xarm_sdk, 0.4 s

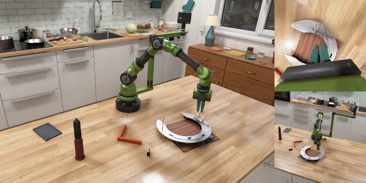R 448 179 133, -4 9 -100, 87 50 1, 10. Camera 1101 -796 747, -71 56 -42, 61 79 3
arm.set_servo_cartesian([448.5, 178.7, 132.7, 179.6, -5.5, 119.9])
arm.set_gripper_position(91)

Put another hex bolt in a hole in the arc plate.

arm.set_servo_cartesian([438.1, 176.1, 139.3, 180.0, -0.8, 134.1])
